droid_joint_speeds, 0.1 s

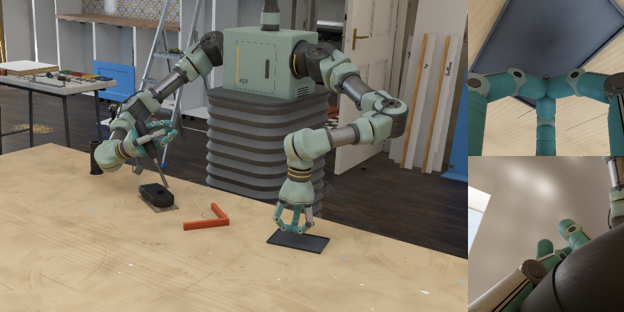R joints 48 29 -66 67 -27 93 -55, 490 -37 238, -18 85 49, -98 -17 -6, 26, tips 0 27 135, 15 14 156, -14 7 155. L joints 57 62 -70 94 -132 96 84, 468 397 35, 1 -5 -100, 15 99 -5, 0, tips 0 8 131, 7 -4 131, -6 -4 131. Torso joints 357. Base. Camera 1760 1157 689, -77 -57 -29, -60 80 3

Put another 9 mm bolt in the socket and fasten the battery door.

[0.00, 0.00, 0.00, 0.01, 0.00, 0.00, 0.00, 0.80, 0.000, 0.000, 0.000, -0.011, -0.005, 0.001, 0.000, 0.000, 0.000, 0.13, -0.09, -0.12, -0.08, 0.29, -0.03, -1.25, 1.00, 0.000, 0.000, 0.000, 0.000, 0.000, 0.000, 0.000, 0.000, 0.000, 0.000, 0.000, 0.000, 0.00]
